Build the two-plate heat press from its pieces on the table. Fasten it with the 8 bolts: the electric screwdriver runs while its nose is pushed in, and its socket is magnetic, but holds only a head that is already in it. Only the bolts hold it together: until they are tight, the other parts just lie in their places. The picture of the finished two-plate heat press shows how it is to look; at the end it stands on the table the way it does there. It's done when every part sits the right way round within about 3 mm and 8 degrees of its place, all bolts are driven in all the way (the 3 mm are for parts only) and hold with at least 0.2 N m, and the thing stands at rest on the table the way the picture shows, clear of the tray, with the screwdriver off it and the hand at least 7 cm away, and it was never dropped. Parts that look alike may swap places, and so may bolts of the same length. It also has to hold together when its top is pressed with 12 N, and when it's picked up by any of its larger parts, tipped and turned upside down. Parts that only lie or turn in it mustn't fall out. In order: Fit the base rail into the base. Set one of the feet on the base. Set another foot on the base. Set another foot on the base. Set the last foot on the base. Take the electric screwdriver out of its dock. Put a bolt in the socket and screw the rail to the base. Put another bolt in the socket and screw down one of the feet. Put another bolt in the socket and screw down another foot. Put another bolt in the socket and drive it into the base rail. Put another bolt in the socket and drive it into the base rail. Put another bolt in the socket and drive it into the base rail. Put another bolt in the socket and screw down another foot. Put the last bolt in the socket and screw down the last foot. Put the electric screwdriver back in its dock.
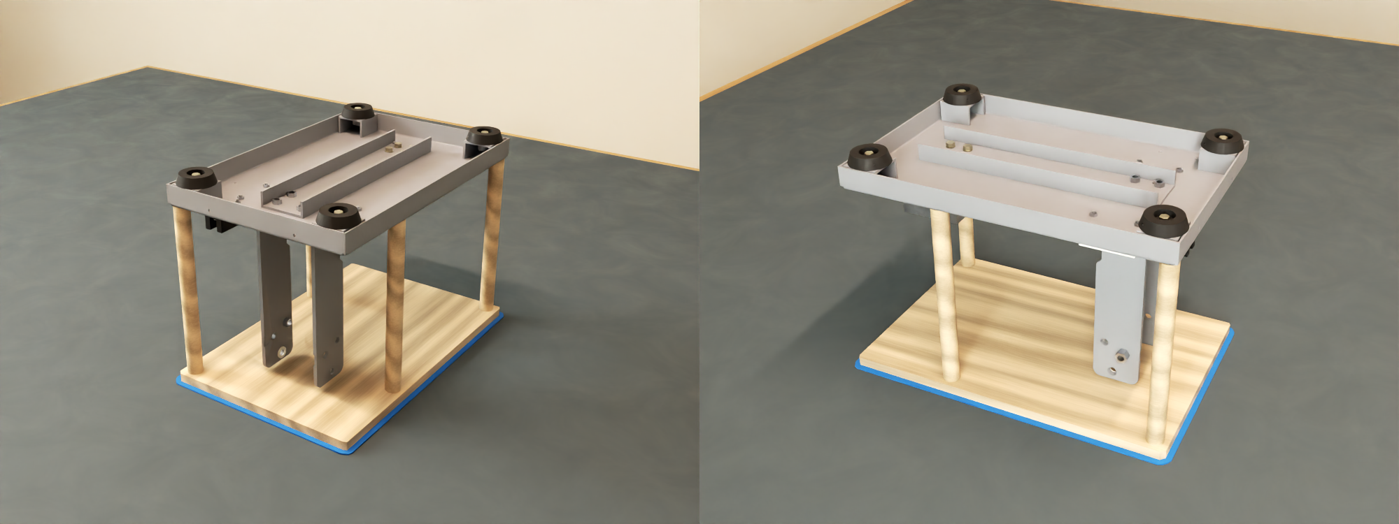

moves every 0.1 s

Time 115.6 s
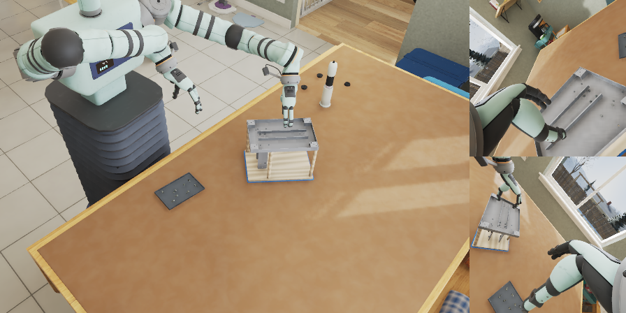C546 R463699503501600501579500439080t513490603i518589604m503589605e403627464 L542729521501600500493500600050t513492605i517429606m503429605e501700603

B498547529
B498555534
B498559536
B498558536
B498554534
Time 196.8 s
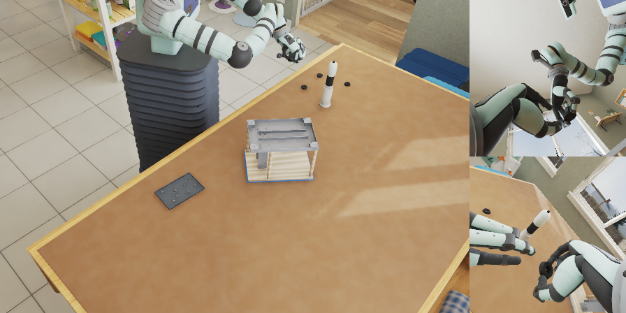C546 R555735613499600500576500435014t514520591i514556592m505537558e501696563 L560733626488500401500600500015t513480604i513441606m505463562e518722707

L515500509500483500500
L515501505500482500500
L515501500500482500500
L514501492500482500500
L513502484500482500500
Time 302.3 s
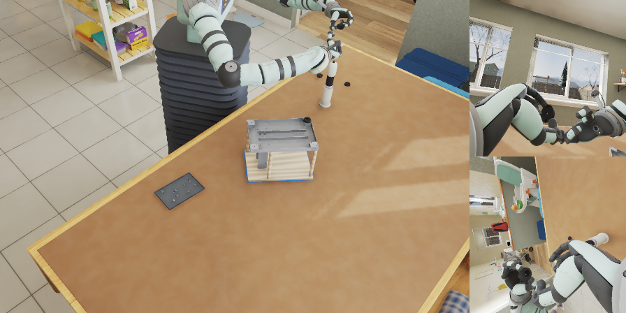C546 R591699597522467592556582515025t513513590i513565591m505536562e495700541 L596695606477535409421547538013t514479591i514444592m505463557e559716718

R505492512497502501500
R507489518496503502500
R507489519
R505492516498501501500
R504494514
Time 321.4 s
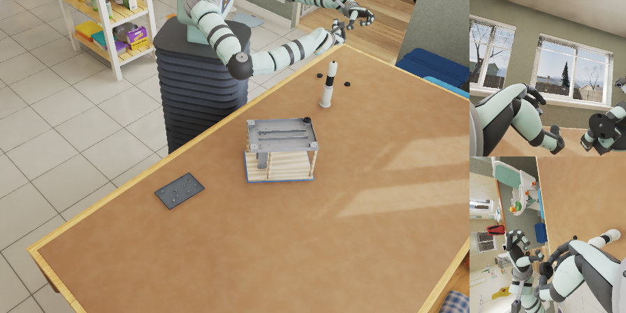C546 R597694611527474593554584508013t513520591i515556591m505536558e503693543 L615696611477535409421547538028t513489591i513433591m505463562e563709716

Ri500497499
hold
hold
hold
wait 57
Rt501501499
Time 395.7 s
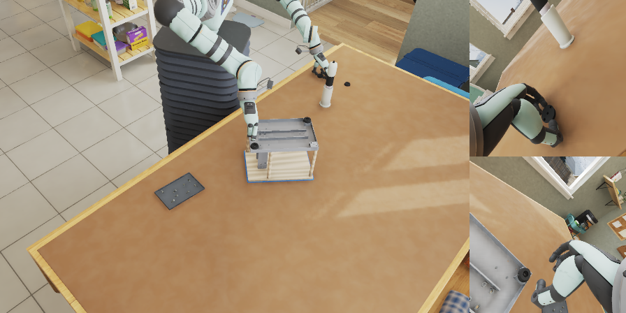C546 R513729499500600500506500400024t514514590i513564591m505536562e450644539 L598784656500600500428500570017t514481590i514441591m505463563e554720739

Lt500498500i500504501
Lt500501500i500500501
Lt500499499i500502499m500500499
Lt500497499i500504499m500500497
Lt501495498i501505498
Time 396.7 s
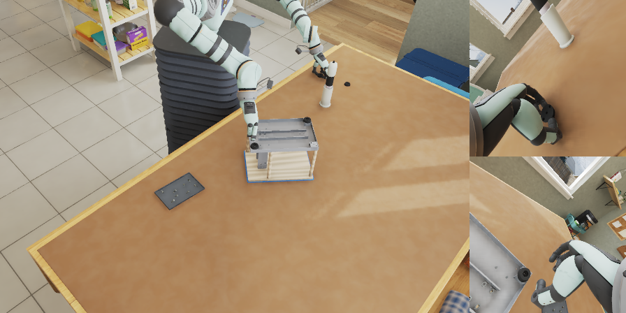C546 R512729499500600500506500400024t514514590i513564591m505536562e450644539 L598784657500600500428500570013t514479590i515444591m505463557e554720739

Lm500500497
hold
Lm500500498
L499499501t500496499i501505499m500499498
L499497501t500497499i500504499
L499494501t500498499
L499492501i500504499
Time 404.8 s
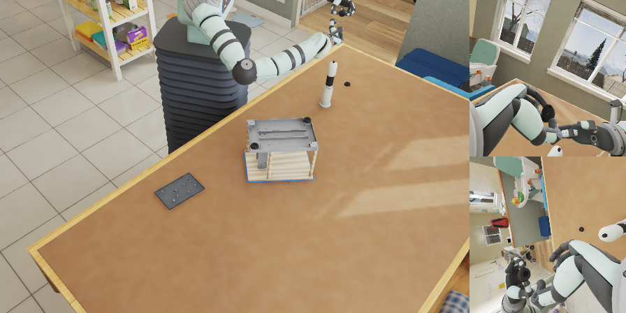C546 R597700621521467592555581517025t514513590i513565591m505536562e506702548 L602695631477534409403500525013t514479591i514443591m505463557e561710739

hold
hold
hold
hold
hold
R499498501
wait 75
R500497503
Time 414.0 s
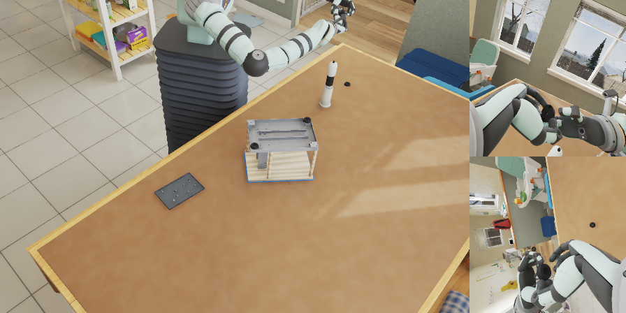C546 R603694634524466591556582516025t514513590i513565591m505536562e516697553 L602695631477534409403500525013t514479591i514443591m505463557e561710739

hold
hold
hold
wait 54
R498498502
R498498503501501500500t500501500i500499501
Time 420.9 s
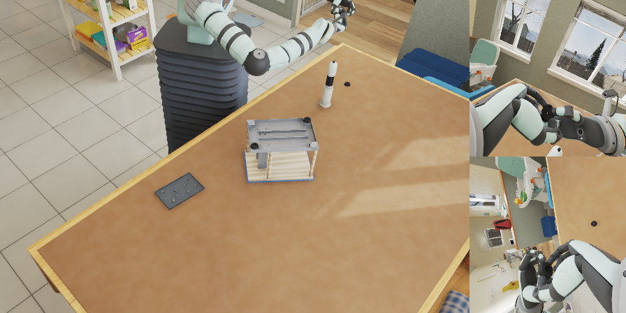C546 R603694635525465590556581516014t514519591i515555592m505536562e516696553 L602695631477534409403500525013t514479590i514443591m505463557e561710739

Rm500500497
Rt500503499i500497499
Rm500500497
hold
hold
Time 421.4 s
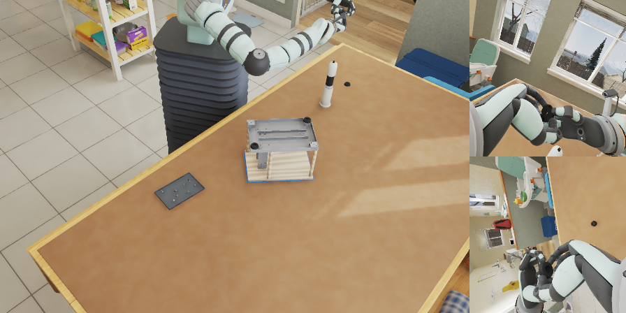C546 R603694635525465590556581516013t514520591i514556592m505536558e516696553 L602695631477534409403500525013t514479590i514443591m505463557e561710739

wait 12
Rt499501499
hold
hold
hold
hold
Ri501496499
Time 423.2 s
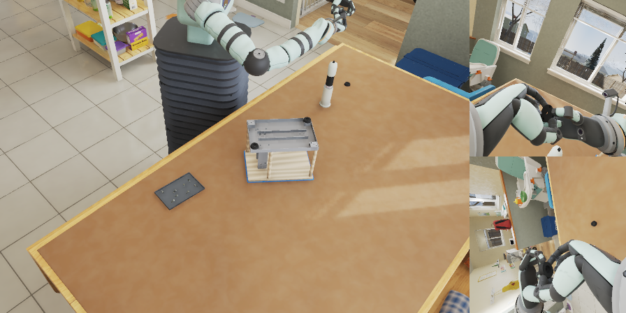C546 R603694635525465590556581516013t513520590i514556592m505536558e516696553 L602695631477534409403500525013t514479590i514443591m505463557e561710739

hold
hold
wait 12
Rt500501500
hold
hold
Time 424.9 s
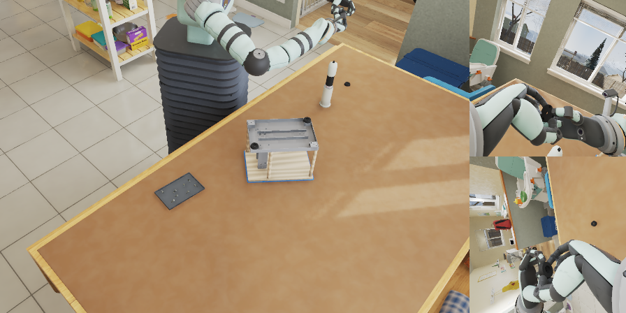C546 R603694635525465590556581516013t514520591i515555592m505536558e516696553 L602695631477534409403500525013t514479590i514444591m505463557e561710739

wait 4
Li500502499
Li500501500
Lt500501500i500499500
Lt500502500i500498500
Lt500503501i500497500
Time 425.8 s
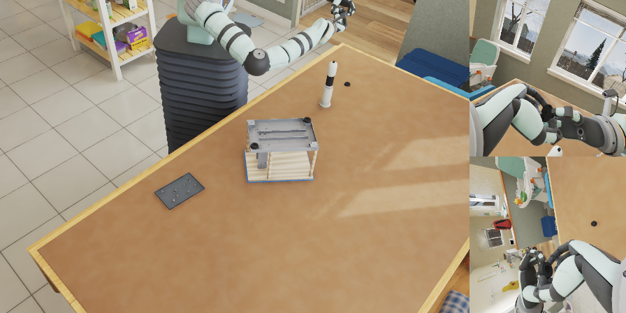C546 R603694635525465590556581516013t514520591i515555592m505536558e516696553 L602695631477534409403500525014t514480590i514442591m505463557e561710739

Lt500504500i500497500
Lt499508500i499491500m500500502
Lt498507500m500500504
Lm500500504
Ri500497499 Lt499502500m500500504
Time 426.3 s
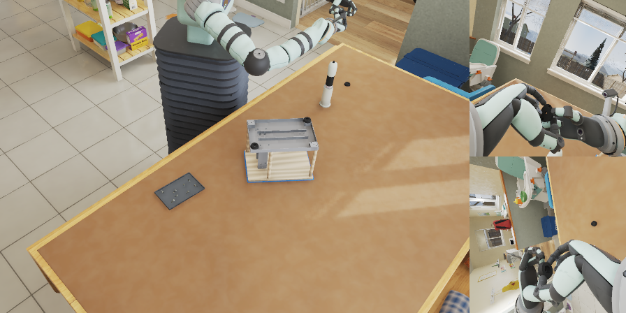C546 R603694635525465590556581516013t514520591i515555592m505536558e516696553 L602695631477534409403500525026t513488591i513434591m505464559e561710739

Lt500501500
hold
hold
Rt501502499
L499497503
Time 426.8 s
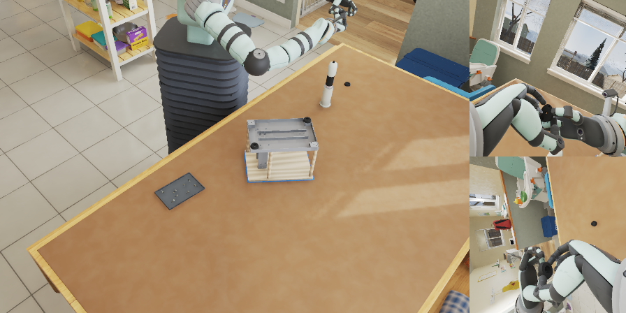C546 R603694635525465590556581516013t514520591i514555592m505536558e516696553 L602695631477534409403500525028t513489591i513433591m505463562e561710739

L501495508
Rt500501499 L502494513
L503493516
Rt499501499 L508498515
L516508511
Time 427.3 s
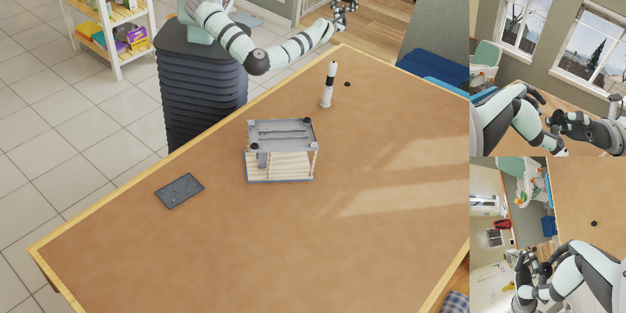C546 R603694635525465590556581516013t515520591i514556592m505536558e516696553 L604693638477534409403500525029t513489591i513433591m505463562e561708744

L521516506
L523519503
L520518501
L515514500
L509508501
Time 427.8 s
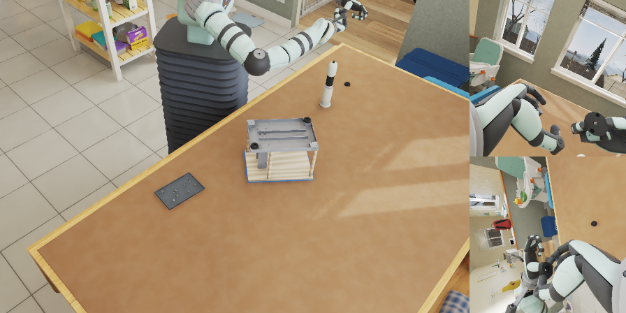C546 R603694635525465590556581516013t514520591i514556592m505536558e516696553 L616703639476534409403500525029t513489591i513433591m505463562e561709742

hold
hold
hold
L499499500
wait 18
Rt499501499
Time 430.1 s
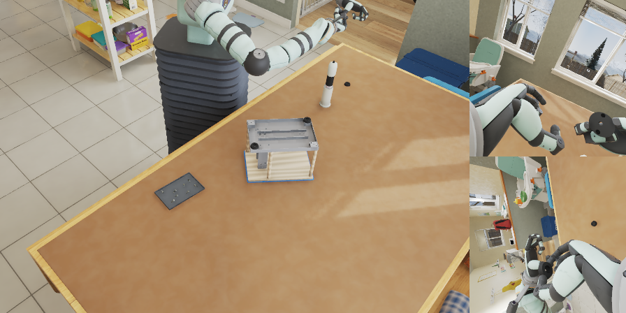C546 R603694635525465590556581516013t514520591i514556592m505536558e516696553 L617704639477534409403500525029t513489591i513433591m505463562e561709742

hold
hold
hold
hold
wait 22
Ri501496498
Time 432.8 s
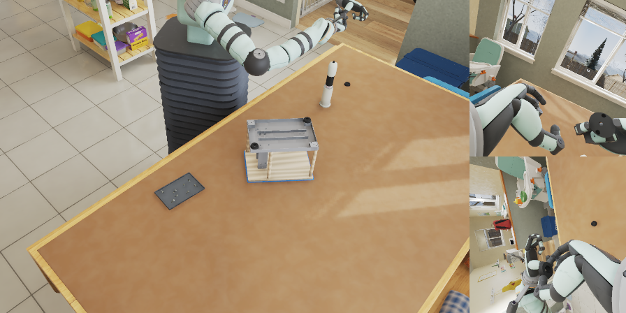C546 R603694635525465590556581516013t513520590i514556592m505536558e516696553 L617704639477534409403500525029t513489591i513433591m505463562e561709742

hold
hold
hold
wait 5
Rt500501500
hold
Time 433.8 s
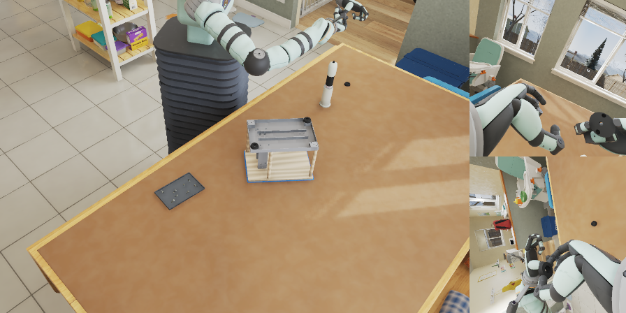C546 R603694635525465590556581516013t513520591i515555592m505536558e516696553 L617704639477534409403500525029t513489591i513433591m505463562e561709742

hold
Ri500497499
hold
hold
Rt501502499
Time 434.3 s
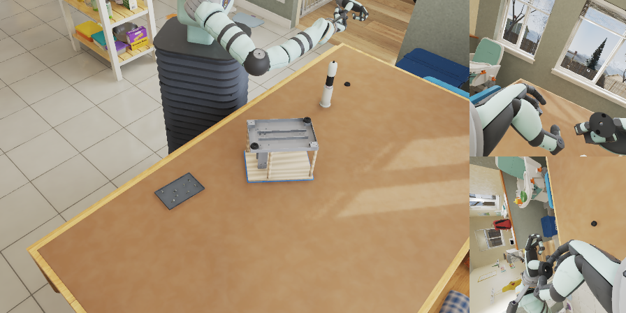C546 R603694635525465590556581516013t513520591i514555592m505536558e516696553 L617704639477534409403500525029t513489591i513433591m505463562e561709742

hold
hold
hold
Rt499501499
hold
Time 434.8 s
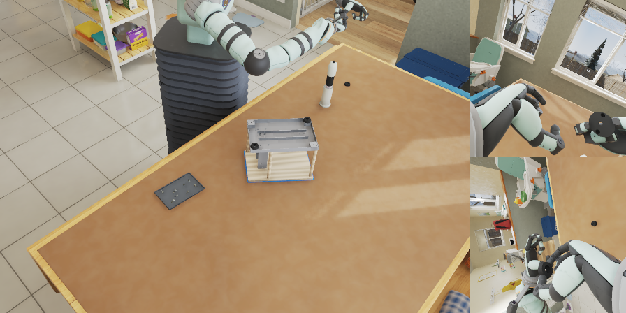C546 R603694635525465590556581516013t514520591i514556592m505536558e516696553 L617704639477534409403500525029t513489591i513433591m505463562e561709742

hold
hold
hold
hold
Rt500501499
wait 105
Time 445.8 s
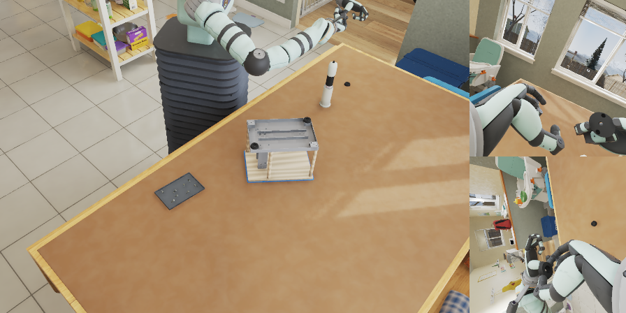C546 R603694635525465590556581516013t514520591i514556592m505536558e516696553 L617704639477534409403500525029t513489591i513433591m505463562e561709742

R498499499499500500500
R497500494497499499500
R495501487495497497500
R493504477491495495500
R492506469488493493500
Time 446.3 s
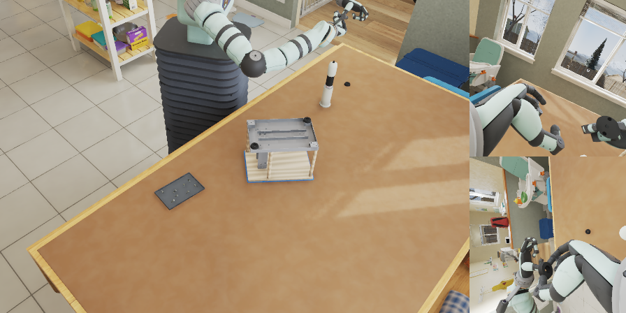C546 R601696628518474595559580510013t514520591i514556592m505536558e513697551 L617704639477534409403500525029t513489591i513433591m505463562e561709742

R491507465487492492500
R490508463486492492500
R490508463486492492500
R490508464486491492500
R490508464485492492500
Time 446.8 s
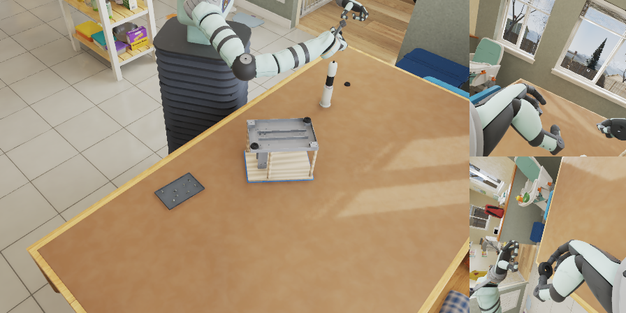C546 R595702607501499600570571500013t514520591i514556592m505536558e506696545 L617704639477534409403500525029t513489591i513433591m505463562e561709742

R490507464485492492500
R490507464486492493500
R490506464486492493500
R490507465486492492500
R490507466486492492500
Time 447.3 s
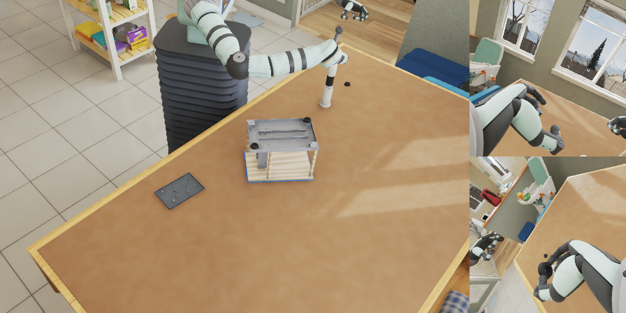C546 R590707587488527596581559493013t514520591i514555592m505536558e502692542 L617704639477534409403500525029t513489591i513433591m505463562e561709742

R489507467485491492500
R489507466485492492500
R489508466486492492500
R489508466486492492500
R489507466485492493500
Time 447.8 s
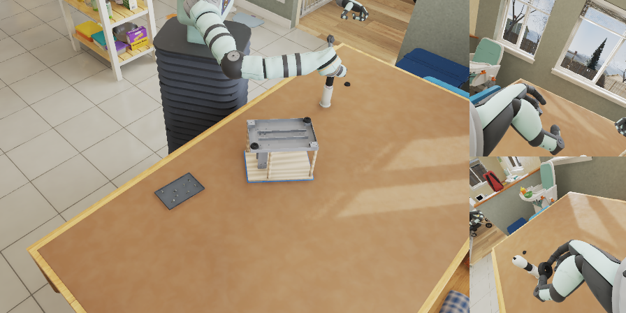C546 R584713567481554582590543493013t514520591i514555592m505536558e498690539 L617704639477534409403500525029t513489591i513433591m505463562e561709742

R489507466485492493500
R489508466486492492500
R489508467486492492500
R489508467485492492500
R488508467485492493500
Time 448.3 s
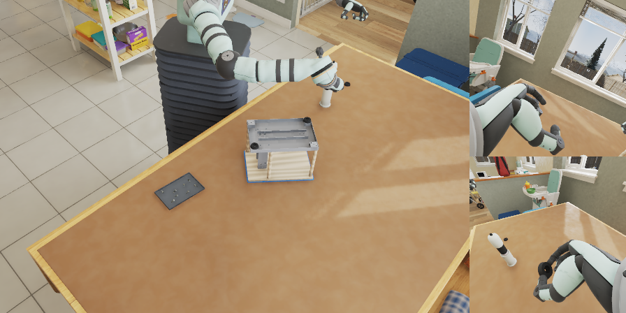C546 R579719549479574564596529497013t514520591i514555592m505536558e494688537 L617704639477534409403500525029t513489591i513433591m505463562e561709742

R488508467486492493500
R489507467486492492500
R489508467485492492500
R488508467485492492500
R488508467485492492500
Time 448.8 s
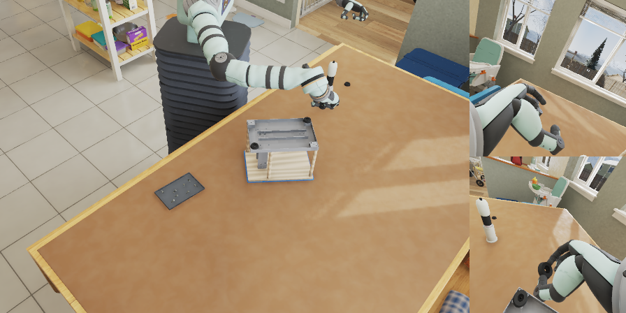C546 R573725527485592535599514507013t514520591i514555592m505536558e489689535 L617704639477534409403500525029t513489591i513433591m505463562e561709742

R488509467485492492500
R488509467486492492500
R488508468486493492500
R488508469485493493500
R489508471486493493500
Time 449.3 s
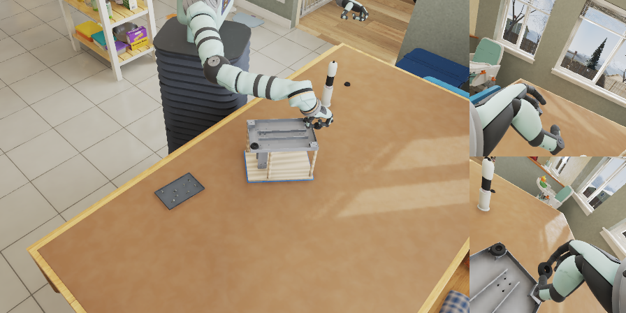C546 R567731508496600508598502519013t514520591i514555592m505536558e484691535 L617704639477534409403500525029t513489591i513433591m505463562e561709742

R491506478490495495500
R494503487494497497500
R498500495
hold
R499498502499500500500
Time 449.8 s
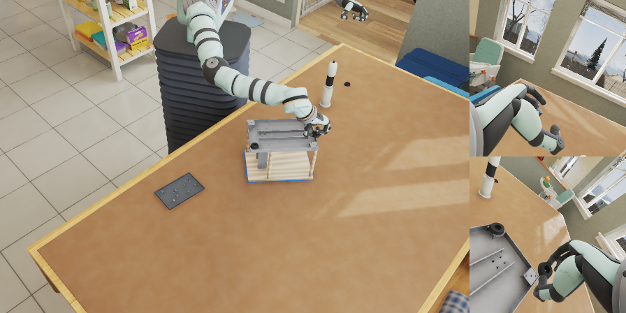C546 R565733502500600500597500523013t514520591i514555592m505536558e483693535 L617704639477534409403500525029t513489591i513433591m505463562e561709742

hold
hold
hold
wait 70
R499499501
R499504501
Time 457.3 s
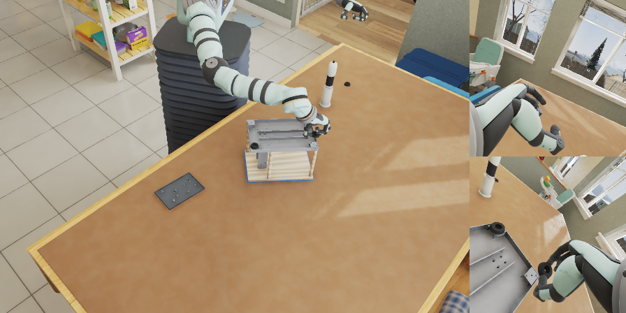C546 R565734502500600500597500523013t514520591i514555592m505536558e482693535 L617704639477534409403500525029t513489591i513433591m505463562e561709742

R500510502501500500500
R500513502502500500500i500498499
R500513501
R500511501
R499508501m500500501
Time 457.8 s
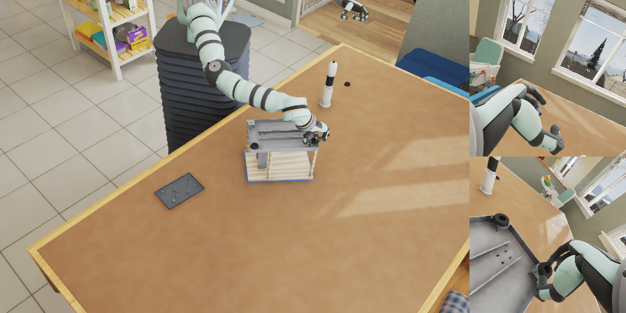C546 R566741502500600502597500523013t514520591i514555592m505536558e484696536 L617704639477534409403500525029t513489591i513433591m505463562e561709742

R499505502
R500502502
R500501501
R499500501t500500499
R498499501
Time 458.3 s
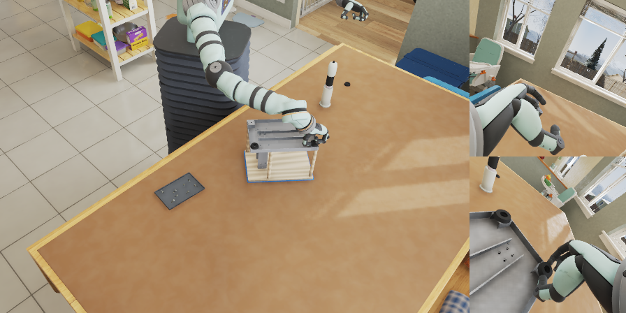C546 R566743502500600502597500523013t514520590i514555592m505536559e485697537 L617704639477534409403500525029t513489591i513433591m505463562e561709742

Ri500498500
R499498501
R499498500
R500498500
R501498501
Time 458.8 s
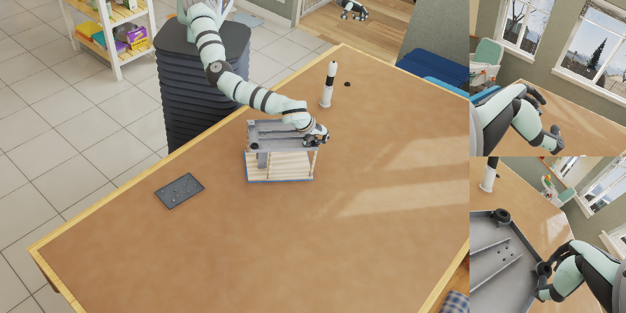C546 R566743502500600502597500523013t514520590i514555592m505536559e486697537 L617704639477534409403500525029t513489591i513433591m505463562e561709742

R502499502
R501499503
R499499504
R497499505
R496498504t500501500
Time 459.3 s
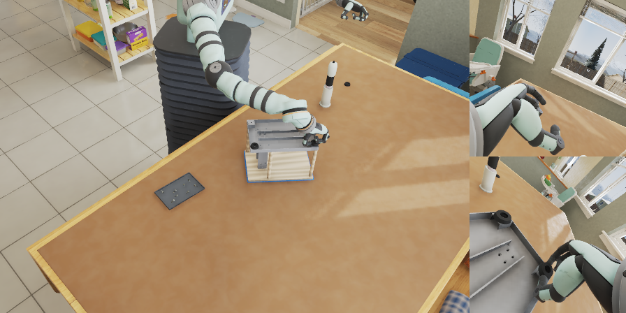C546 R566744503500600502597500523013t514520590i514555592m505536559e485698537 L617704639477534409403500525029t513489591i513433591m505463562e561709742

R496498502
R496499500
R496499498
R497499497i501497498
R499499497i501496498
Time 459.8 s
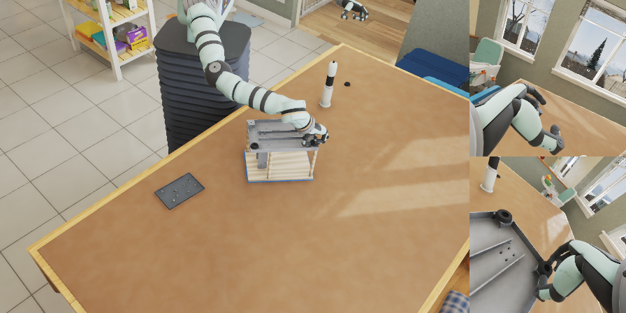C546 R565744502500600502597500523013t514521590i514557592m505536559e484698537 L617704639477534409403500525029t513489591i513433591m505463562e561709742

R501499498
R501499500
R501498502
R501498503
R500498504
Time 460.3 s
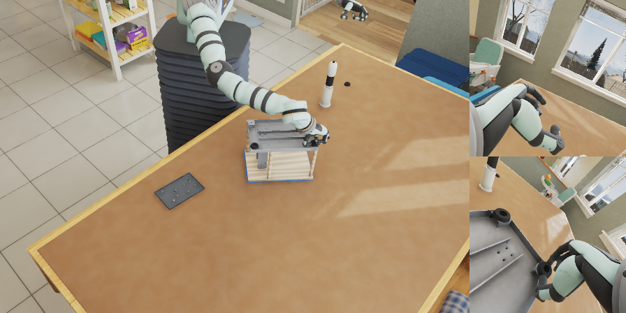C546 R566744502500600502597500523013t514520590i515555591m505536559e486698537 L617704639477534409403500525029t513489591i513433591m505463562e561709742

R499499504e501497500
R498499503
hold
R498499502
R498498501
